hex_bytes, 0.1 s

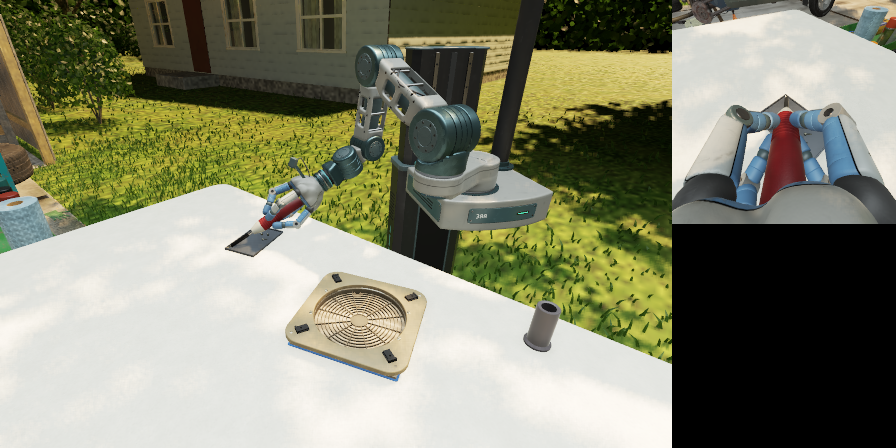R -178 447 891, -80 50 -33, 7 62 78, 27, tips 0 -20 156, 23 0 156, 0 26 156, -23 0 157. Base. Camera 523, 0 47 88, 100 0 0

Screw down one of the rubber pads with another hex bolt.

7F97FC80D8098027DBED7800800800800800800800800800800800800800800800
